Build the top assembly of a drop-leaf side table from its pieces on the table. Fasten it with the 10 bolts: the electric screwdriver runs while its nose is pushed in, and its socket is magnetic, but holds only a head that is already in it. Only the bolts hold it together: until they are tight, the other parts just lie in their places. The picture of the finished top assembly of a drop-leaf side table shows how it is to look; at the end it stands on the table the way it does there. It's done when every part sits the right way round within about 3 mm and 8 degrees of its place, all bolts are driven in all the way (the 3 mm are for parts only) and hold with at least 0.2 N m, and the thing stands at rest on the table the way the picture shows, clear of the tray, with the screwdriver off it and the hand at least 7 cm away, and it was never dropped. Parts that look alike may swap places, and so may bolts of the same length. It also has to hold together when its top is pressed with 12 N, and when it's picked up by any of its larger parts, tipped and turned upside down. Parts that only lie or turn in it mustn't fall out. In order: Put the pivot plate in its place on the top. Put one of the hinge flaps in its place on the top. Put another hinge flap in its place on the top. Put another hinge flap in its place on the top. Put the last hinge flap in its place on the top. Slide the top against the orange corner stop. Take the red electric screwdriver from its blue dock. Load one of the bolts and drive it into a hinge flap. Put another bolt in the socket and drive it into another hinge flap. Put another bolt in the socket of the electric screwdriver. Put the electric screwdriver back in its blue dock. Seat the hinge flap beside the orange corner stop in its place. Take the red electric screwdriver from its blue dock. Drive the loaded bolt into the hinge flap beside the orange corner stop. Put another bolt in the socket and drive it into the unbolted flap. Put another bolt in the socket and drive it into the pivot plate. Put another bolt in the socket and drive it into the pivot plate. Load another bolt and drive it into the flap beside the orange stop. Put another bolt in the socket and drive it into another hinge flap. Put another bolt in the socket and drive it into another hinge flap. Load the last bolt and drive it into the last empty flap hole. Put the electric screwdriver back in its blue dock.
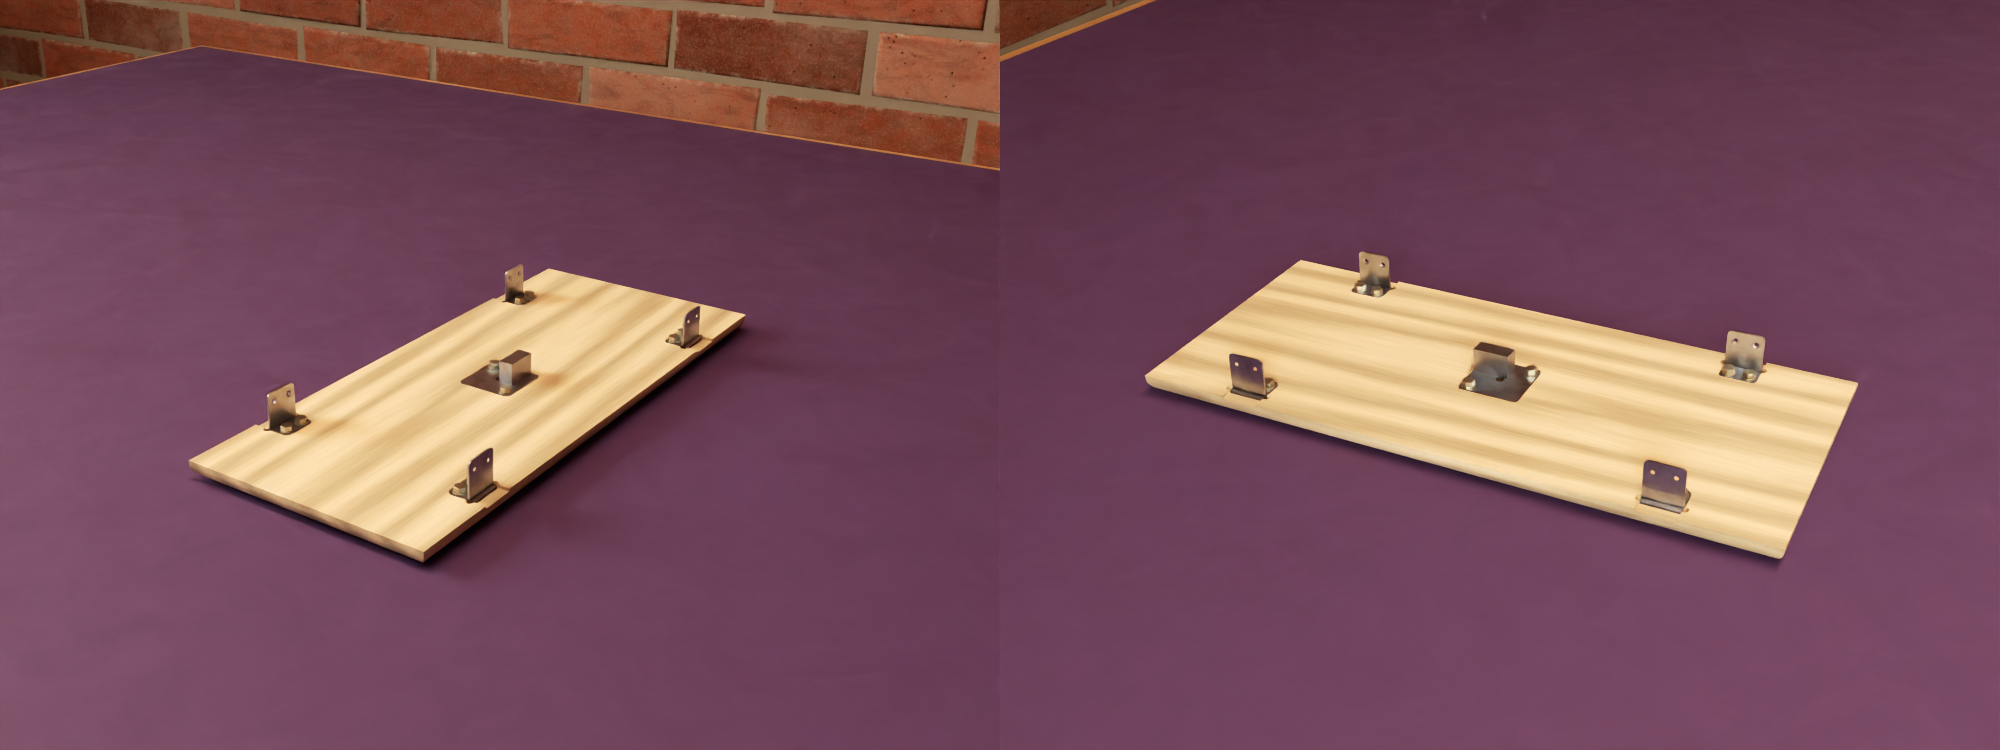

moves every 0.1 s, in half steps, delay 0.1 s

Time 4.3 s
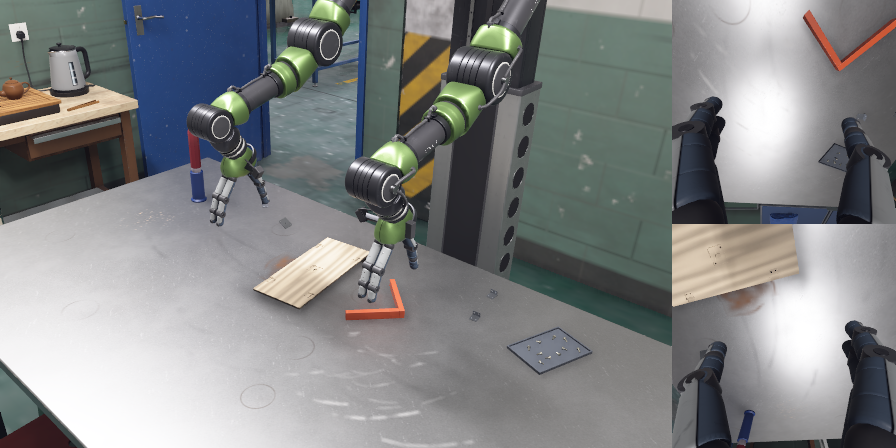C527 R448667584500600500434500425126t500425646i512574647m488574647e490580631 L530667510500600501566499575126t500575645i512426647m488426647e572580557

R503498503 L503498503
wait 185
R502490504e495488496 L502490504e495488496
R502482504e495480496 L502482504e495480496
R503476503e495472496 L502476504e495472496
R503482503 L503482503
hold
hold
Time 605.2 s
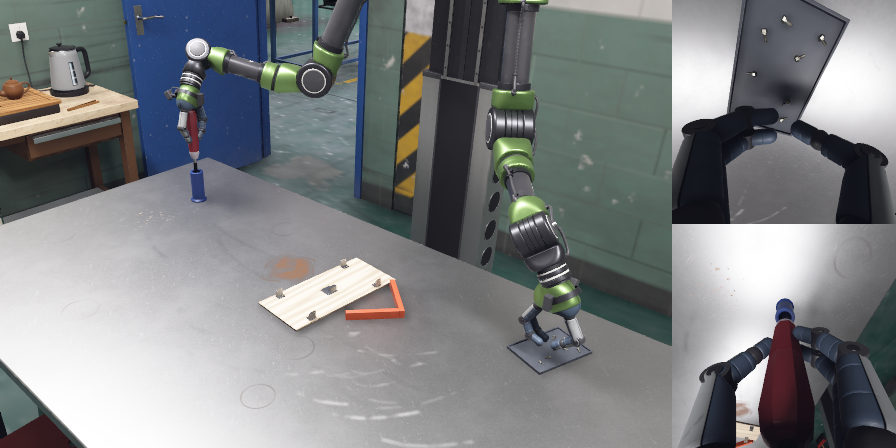C527 R397663690499600500536501593019t500482645i512518646m488518646e489617694 L610703505500600496568497427012t500515630i512486631m488486631e604622602

R502548501
hold
hold
hold
hold
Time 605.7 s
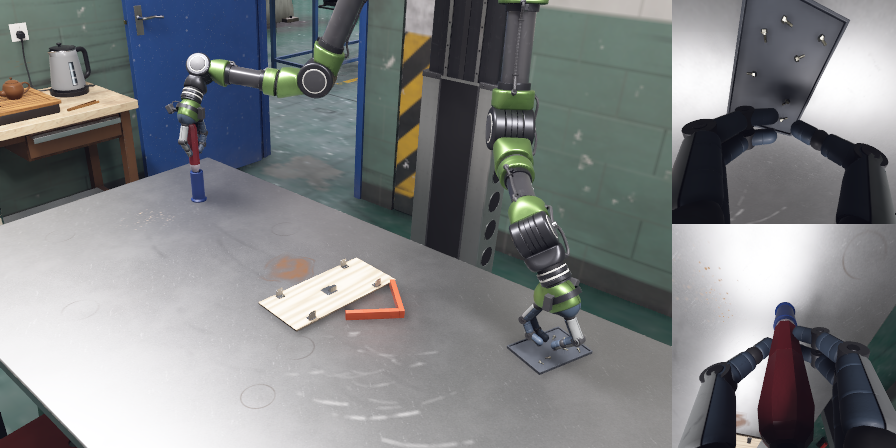C527 R397672690499600500536501593019t500482645i512518646m488518645e489617694 L611703505500600496568497427012t500515630i512486631m488486631e604622602

hold
hold
hold
hold
hold
hold
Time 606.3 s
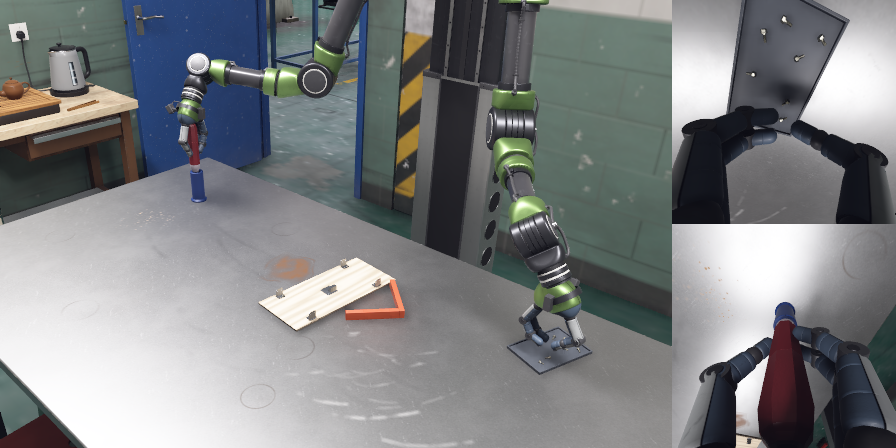C527 R397672690499600500536501593019t500482645i512518646m488518645e490617694 L611703505500600496568497427012t500515630i512486631m488486631e604622602

R502504501
R502506501
R504510501
R502498501
hold
Rt500519492
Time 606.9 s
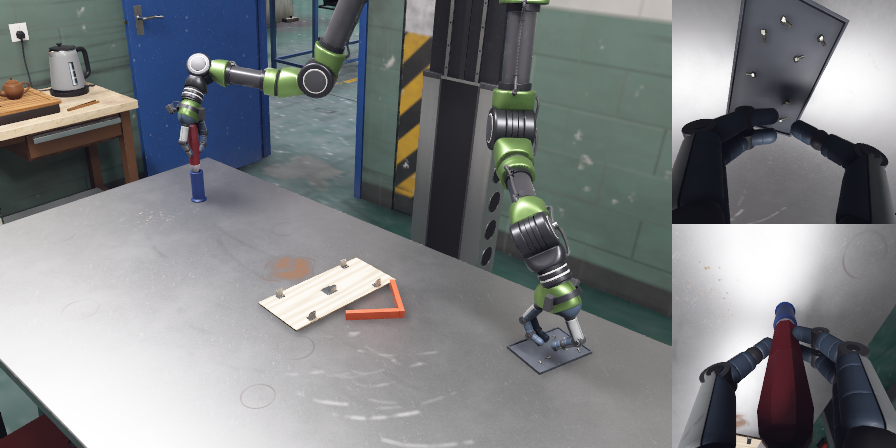C527 R397672690499600500536501593019t500482645i512518645m488518645e490617694 L611703505500600496568497427012t500515630i512486631m488486631e604622602

hold
hold
hold
hold
hold
hold
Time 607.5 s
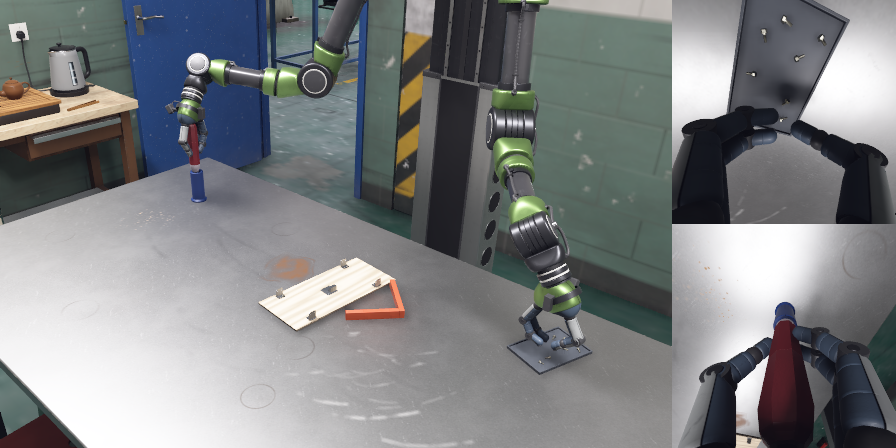C527 R397672690499600500536501593019t500482645i512518645m488518645e489617694 L610703505500600496568497427012t500515630i512486631m488486631e604622602

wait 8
R503500503t500514495i500488496m500489496
Rt500505499i500496499m500496499
Rt500499500i500501500m500501500
Rt500498500i500502500m500502500
Rt500497500i500503500m500503500
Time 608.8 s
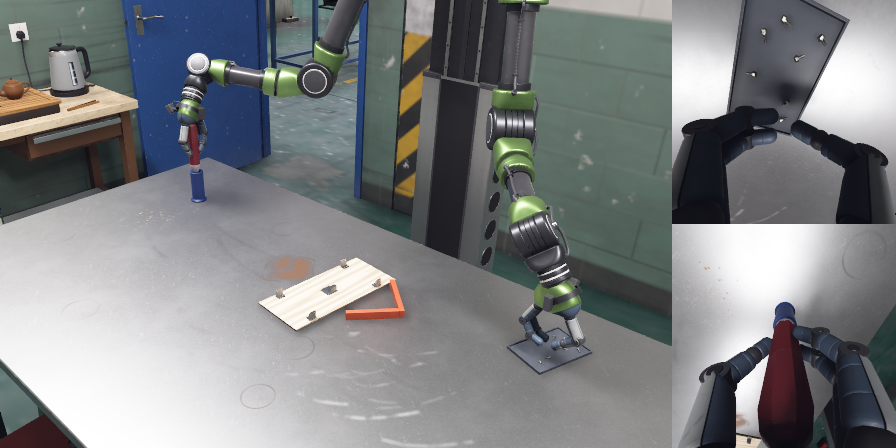C527 R397672690499600500536501593021t500481645i512518646m488518646e490617694 L611703505500600496568497427012t500515630i512486631m488486631e604622602

Rt500496500i500504500m500504500
Rt500493500i500507501m500507501
Rm500507501
Rm500504501
Rt500499500
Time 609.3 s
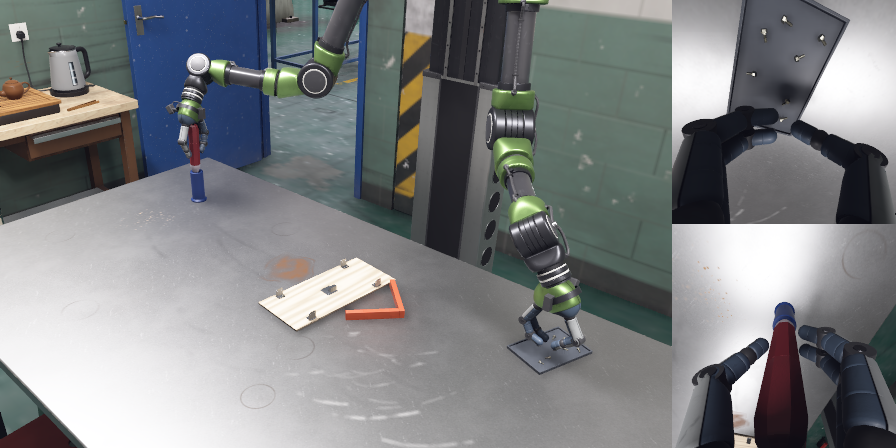C527 R397672691499600500536501593035t500473645i512525646m488525646e490617694 L610703505500600496568497427012t500515630i512486631m488486631e604622602

Rt500496500i500504500m500504500
Rt500493500i500507500m500507500
hold
hold
R503498500
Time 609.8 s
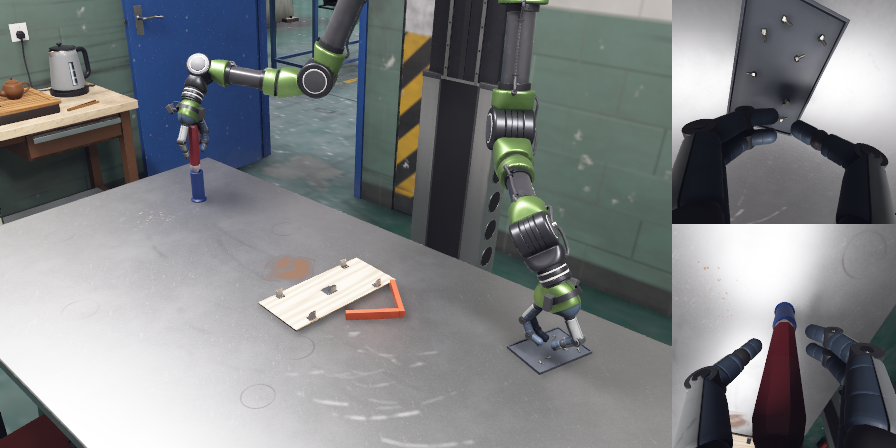C527 R397672691499600500536501593049t500466645i512532647m488533647e490617694 L610703505500600496568497427012t500515630i512486631m488486631e604622602

hold
Rt500496500i500505500m500504500
R502492501t500495500m500505500
R502484501t500496500m500504500
R502470501
R502454501
R504436501
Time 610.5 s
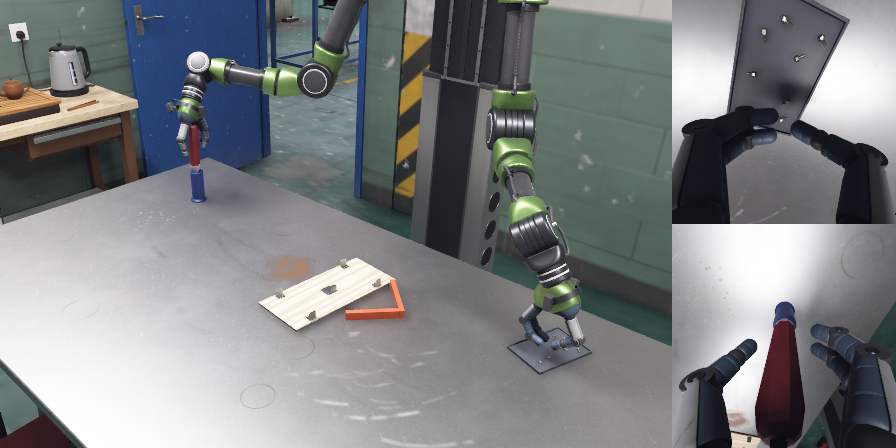C527 R397670690499600500536501593059t500461645i512537647m488538647e490617694 L610703505500600496568497427012t500515630i512486631m488486631e604622602

R504420501
R506412500
R506408500
R503412500
R502416501
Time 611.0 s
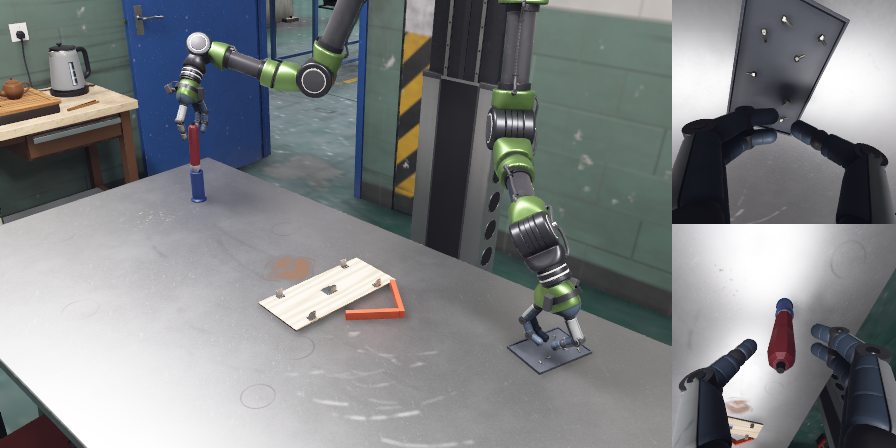C527 R398656690499600500536501593060t500461645i512537647m488538647e489617694 L610703505500600496568497427012t500515630i512486631m488486631e604622602

R502426501
R504438501
R504458501
R503476500
hold
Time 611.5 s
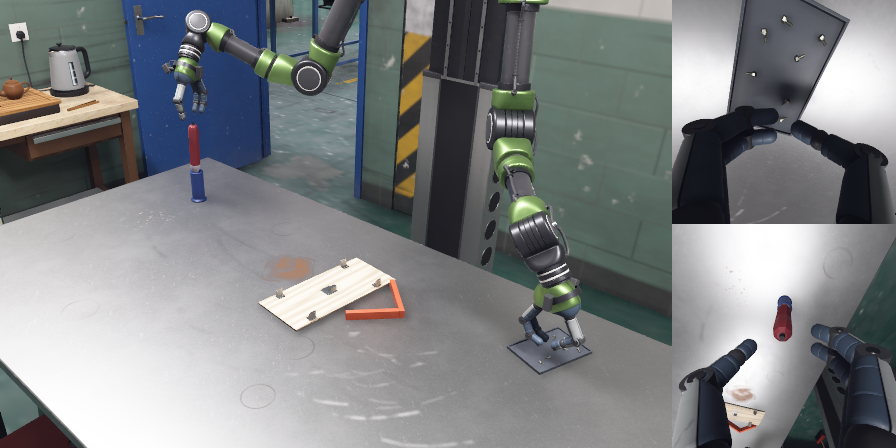C527 R398642690499600500536501593060t500461645i512537647m488538647e485616695 L610703505500600496568497427012t500515630i512486631m488486631e604622602

hold
hold
hold
hold
hold
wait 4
